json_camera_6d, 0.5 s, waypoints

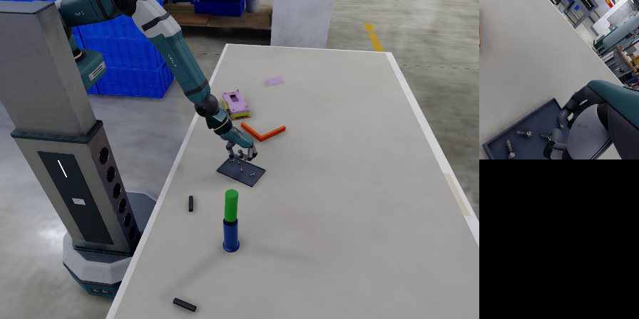R 7 4 1129, -2 79 61, 97 17 -19, 5, tips 17 33 106, 18 61 108, 7 44 74. Base. Camera 1551, 0 -75 -66
{"arm": {"position": [0.007, 0.004, 1.129], "rotation": [0.254, -0.585, 0.770, 0.967, 0.166, -0.192], "gripper": 0.005, "thumb": [0.017, 0.033, 0.106], "index": [0.018, 0.061, 0.108], "middle": [0.007, 0.044, 0.074]}, "base": [0.000, 0.000, 0.000]}

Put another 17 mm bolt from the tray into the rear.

{"arm": {"position": [0.005, 0.018, 1.117], "rotation": [0.269, -0.575, 0.773, 0.963, 0.181, -0.201], "gripper": 0.005, "thumb": [0.018, 0.033, 0.106], "index": [0.018, 0.061, 0.108], "middle": [0.007, 0.044, 0.074]}, "base": [0.000, 0.000, 0.000]}
